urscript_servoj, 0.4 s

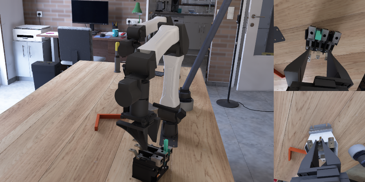R joints 60 22 77 79 91 -72, 282 -8 882, 2 1 -100, -75 -66 -2, 17. L joints -68 -1 109 72 90 -91, 118 564 864, 0 -1 -100, 39 92 0, 56. Camera 65 1336 1302, 12 -94 -33, -99 -14 3
servoj([1.0409, 0.3907, 1.3513, 1.3767, 1.5810, -1.2566]) # right
rq_move(199) # right
servoj([-1.1949, -0.0164, 1.9103, 1.2523, 1.5684, -1.5968]) # left
rq_move(65) # left

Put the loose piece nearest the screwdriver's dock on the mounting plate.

servoj([1.0410, 0.3924, 1.3509, 1.3818, 1.5811, -1.2383]) # right
rq_move(233) # right
